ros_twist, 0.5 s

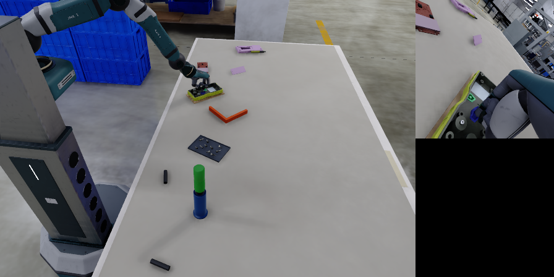R 458 -538 792, 5 -8 -100, 58 -81 9, 0, tips 21 44 81, 17 48 124, 7 44 74. Base. Camera -761 -729 1551, 74 10 -66, 13 -99 0

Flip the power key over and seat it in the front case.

twist: {linear: {x: 0.026, y: -0.028, z: 0.016}, angular: {x: 0.00, y: 0.00, z: 0.00}}
gripper: {position: 0.001}
thumb: {thumb_x: 0.000, thumb_y: 0.000, thumb_z: 0.000}
index: {index_x: 0.000, index_y: 0.000, index_z: 0.000}
middle: {middle_x: 0.000, middle_y: 0.000, middle_z: 0.000}
cmd_vel: {linear: {x: 0.000, y: 0.000}, angular: {z: 0.000}}
